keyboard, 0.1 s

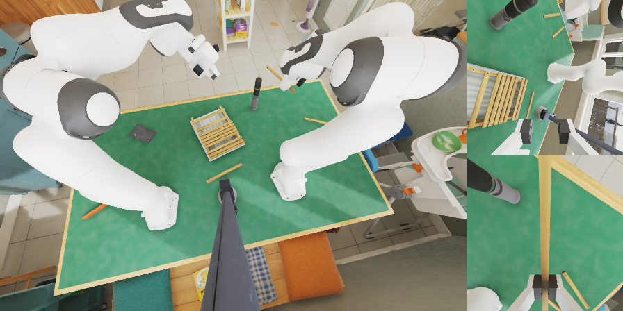R 316 671 682, -12 99 7, 74 4 67, 6. L -87 527 596, 69 63 -37, 49 -77 -41, 30. Camera 887, 0 93 36, 100 0 0

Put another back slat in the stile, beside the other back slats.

R> a5 r11 w2 i1 q4 x6 L> d3 r16 w11 k3 q1 l2
